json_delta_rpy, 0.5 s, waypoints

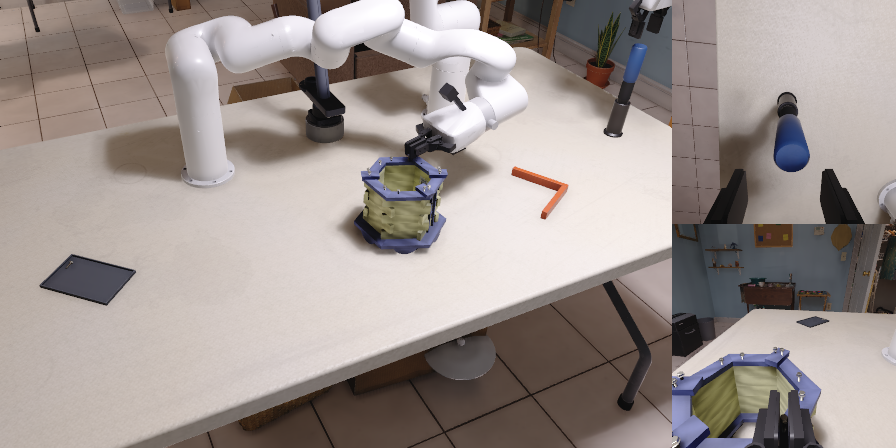R 382 41 919, 14 -98 -14, -99 -14 1, 6. L 305 697 1045, 0 0 -100, 10 -99 0, 56. Camera 1307 -566 1572, -72 33 -62, 42 91 0

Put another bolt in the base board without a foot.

{"right": {"position": {"x": -0.1, "y": 0.1, "z": -3.3}, "grip": 0.00}, "left": {"position": {"x": -0.2, "y": 0.1, "z": 0.1}}}
